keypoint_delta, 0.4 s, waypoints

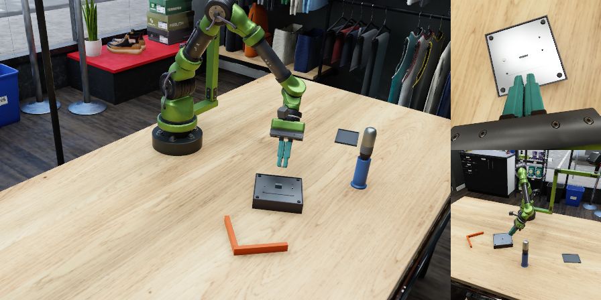R 198 652 1142, -12 83 -54, -98 1 22, 6. Camera 732, 2 48 88, 100 -5 0

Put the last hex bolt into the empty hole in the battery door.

R463541503498419425509419419
